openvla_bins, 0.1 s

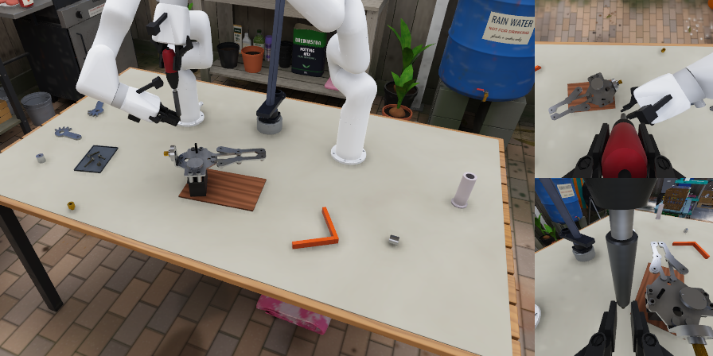R -307 -193 1306, 84 33 43, 14 63 -76, 18. L -282 -341 1192, -13 94 32, -94 -23 27, 36. Camera 881, 0 -77 -64

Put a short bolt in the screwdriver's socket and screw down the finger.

123 127 126 128 128 128 57 128 128 128 128 128 129 0
